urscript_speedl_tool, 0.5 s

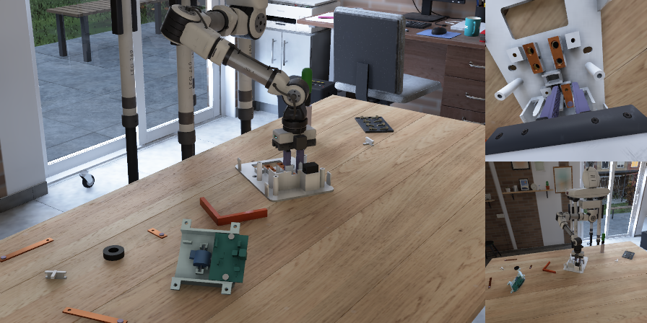R 139 747 1787, 0 100 0, 92 0 39, 24. Base. Camera 779, 0 37 93, 100 0 0

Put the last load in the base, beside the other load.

speedl(in_tool([0.000, 0.000, -0.039, 0.00, 0.00, 0.00]), a=5)
rq_move(199)
set_base([0.000, 0.000, 0.000])
